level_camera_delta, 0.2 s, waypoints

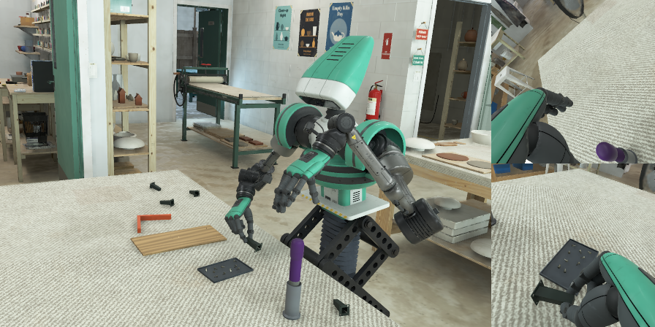R 35 617 1394, 32 90 -30, -69 0 -73, 3, tips 16 33 124, 16 57 126, 6 45 63, -10 43 56, -22 42 51. L 146 370 1065, 0 100 0, 87 0 49, 96, tips 15 12 123, 21 -106 124, 4 -106 125, -13 -107 122, -28 -104 102. Base. Camera 686, 1 25 97, 100 -5 0

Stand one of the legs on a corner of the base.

R452494510514504513497t501512497i502488496m500500500r500500500l500500500 L500500500 B500500500
